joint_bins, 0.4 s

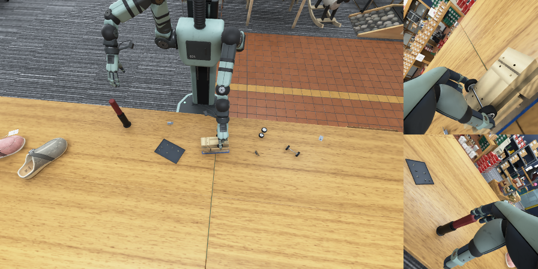R joints 165 -11 -56 114 -52 -24 -10, 431 -360 286, 0 0 -100, 100 0 0, 81, tips 13 -10 103, 18 89 104, 3 89 105, -11 90 102. L joints 133 -7 3 91 9 -4 15, 626 173 84, 3 1 -100, -98 -18 -3, 51, tips 12 4 105, 12 -82 106, 5 -37 53, -8 -36 47. Torso joints 606. Base. Camera 1100 144 983, -48 -7 -87, -12 99 -1

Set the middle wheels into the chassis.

128 128 128 128 128 128 128 255 128 128 128 128 128 128 128 128 128 128 128 128 128 128 128 128 128 128 128 174 128 131 126 128 127 128 128 128 128 128 128 128 128 128 128 128
